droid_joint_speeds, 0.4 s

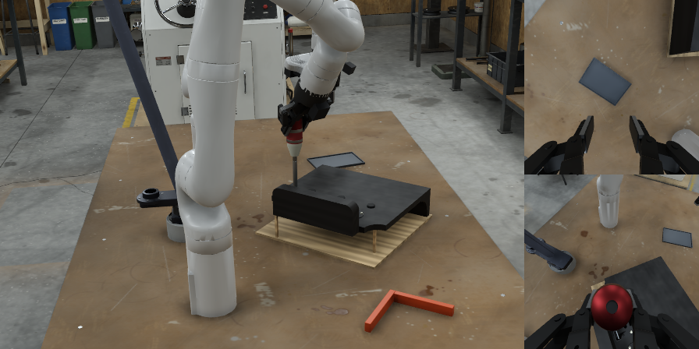R joints 23 9 -3 115 -39 64 -67, 267 -35 275, -27 51 -82, 88 47 0, 37. L joints -59 26 -64 112 27 60 25, 401 400 202, 0 0 -100, -68 -74 0, 50. Camera 100 -1606 814, 5 92 -38, 100 -7 -4

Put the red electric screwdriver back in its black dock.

[0.00, -0.01, 0.00, -0.01, 0.01, 0.02, -0.02, 0.68, 0.00, 0.00, 0.00, 0.00, 0.00, 0.00, 0.00, 0.41]
